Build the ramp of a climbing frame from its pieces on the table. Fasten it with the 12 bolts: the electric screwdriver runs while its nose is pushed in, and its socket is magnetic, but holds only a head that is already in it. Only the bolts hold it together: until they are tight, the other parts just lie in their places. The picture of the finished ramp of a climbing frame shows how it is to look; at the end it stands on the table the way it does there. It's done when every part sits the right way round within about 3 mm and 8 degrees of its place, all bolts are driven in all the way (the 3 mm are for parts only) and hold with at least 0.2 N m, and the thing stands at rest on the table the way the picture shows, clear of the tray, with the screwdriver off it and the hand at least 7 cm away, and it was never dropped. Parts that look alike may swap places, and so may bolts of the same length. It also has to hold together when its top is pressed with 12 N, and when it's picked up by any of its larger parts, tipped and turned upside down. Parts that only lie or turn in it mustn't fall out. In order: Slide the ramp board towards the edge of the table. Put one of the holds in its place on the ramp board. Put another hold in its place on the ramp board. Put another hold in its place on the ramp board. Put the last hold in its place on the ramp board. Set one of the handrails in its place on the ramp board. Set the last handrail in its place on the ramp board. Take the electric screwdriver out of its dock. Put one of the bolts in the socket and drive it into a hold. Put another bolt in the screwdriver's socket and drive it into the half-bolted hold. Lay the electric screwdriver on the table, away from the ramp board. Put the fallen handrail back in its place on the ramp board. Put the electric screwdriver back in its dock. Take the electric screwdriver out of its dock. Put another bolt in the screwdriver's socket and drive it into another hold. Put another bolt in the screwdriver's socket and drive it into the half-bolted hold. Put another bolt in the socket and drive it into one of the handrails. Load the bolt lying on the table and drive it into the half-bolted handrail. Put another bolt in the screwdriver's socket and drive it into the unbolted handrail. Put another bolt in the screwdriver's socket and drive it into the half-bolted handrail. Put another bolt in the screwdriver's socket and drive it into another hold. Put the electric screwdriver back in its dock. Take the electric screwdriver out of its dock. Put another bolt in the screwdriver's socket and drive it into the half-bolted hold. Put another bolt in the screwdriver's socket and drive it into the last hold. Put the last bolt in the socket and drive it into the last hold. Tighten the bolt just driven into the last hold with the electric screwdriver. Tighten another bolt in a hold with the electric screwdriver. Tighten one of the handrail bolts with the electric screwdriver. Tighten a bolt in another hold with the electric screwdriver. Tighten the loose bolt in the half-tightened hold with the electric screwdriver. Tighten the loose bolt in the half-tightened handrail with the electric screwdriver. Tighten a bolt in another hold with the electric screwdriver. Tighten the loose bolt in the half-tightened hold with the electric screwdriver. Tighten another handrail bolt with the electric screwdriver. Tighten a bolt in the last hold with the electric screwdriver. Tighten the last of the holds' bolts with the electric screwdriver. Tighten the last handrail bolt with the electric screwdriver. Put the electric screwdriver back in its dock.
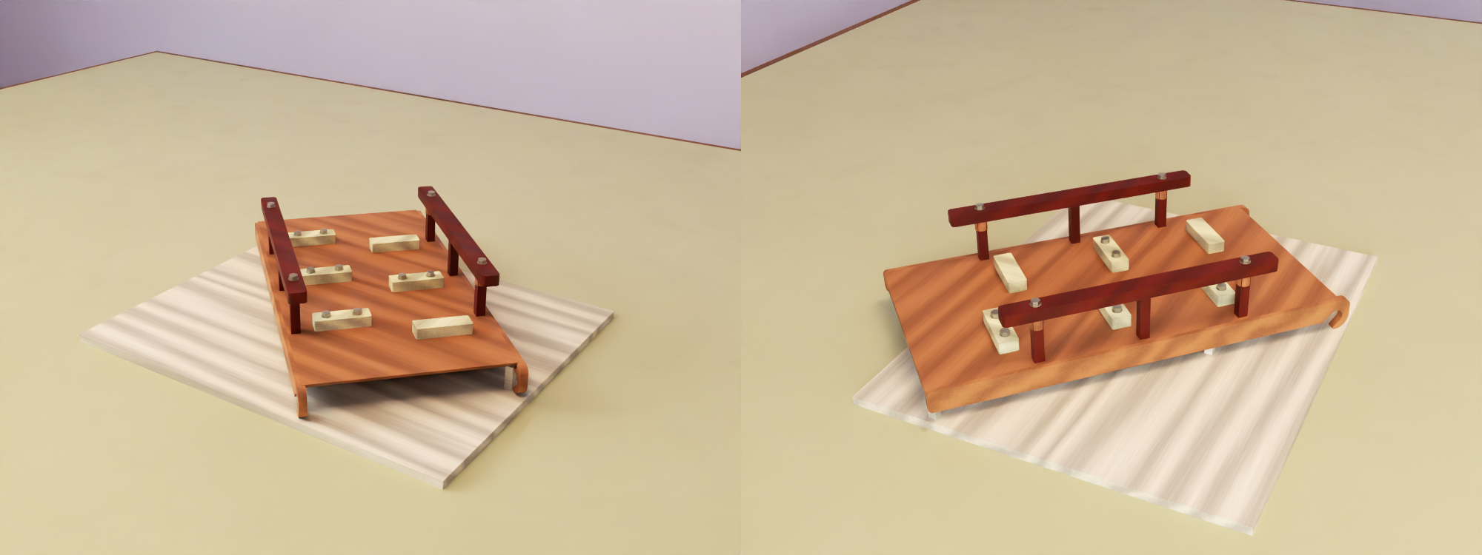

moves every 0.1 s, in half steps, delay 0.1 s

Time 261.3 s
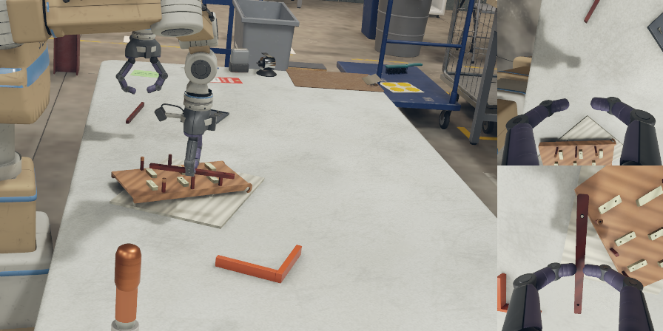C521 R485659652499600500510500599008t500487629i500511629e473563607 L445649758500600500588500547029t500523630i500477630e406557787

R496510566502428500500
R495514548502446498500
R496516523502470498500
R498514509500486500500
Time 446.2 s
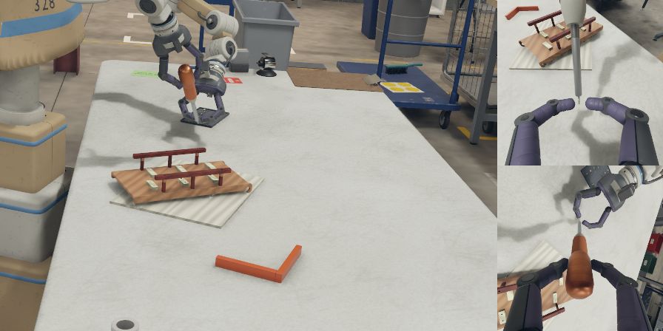C521 R475628726535586537579452537029t500476645i500522645e426562653 L481664756481564426403500525014t500516630i500485631e454597840

R494472479498498498500 L503476524
R492460469493496497500 L501474524t500499500i500501500
R493454461486490492500 L499482518502502498500t500497499i500505498
R492458457478484490500 L500494512503506493500t500494497i500509495
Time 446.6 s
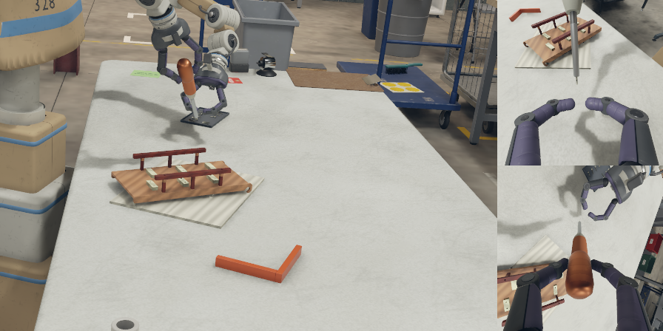C521 R474622722536587535578452540029t500476645i500522645e424559651 L482659761481564426403500525013t500515630i500486631e453594843

R496466456469478488500 L500502522507516482500t500491495i500513493
R496472458465474486500 L501504538512526469500t500493497i500509496
R497474462465470486500e493452516 L504506554516536458500t500504503i500494504
R497476464465470488500e489446518 L503508558520544454500
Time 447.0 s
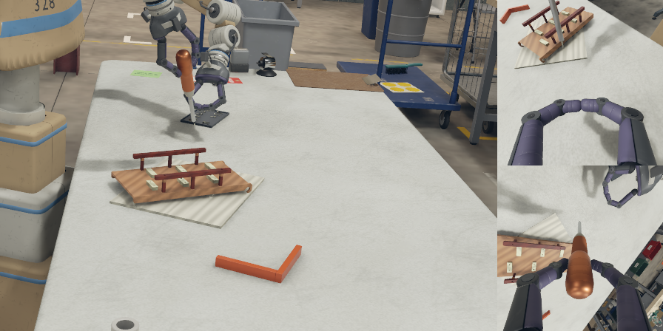C521 R474617713539590522565456562029t500476645i500522645e423550651 L483661767483571432408513538000t500508627i500495626e453591845

R497478464466468490500 L504508564524552453500
R495482464466468492500 L502508565526554456500
R497484464466466494500e489458518 L502508567527556458500
R499486464467466496500 L502510567525558461500
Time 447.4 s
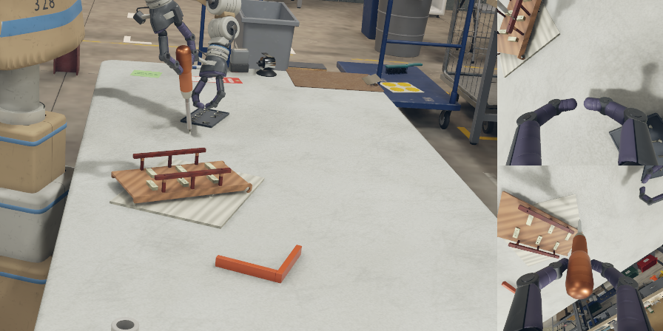C521 R474613706541591509546471584029t500476645i500522645e420541653 L485663781487586450436531570009t500513630i500488630e454584848

R500488465469464498500e489468516 L503510569526560465500
R500494465471466499500 L502510567529560470500
R498498468474470501500 L502510567529562472500
R499502472478474502500 L502510563530562476500
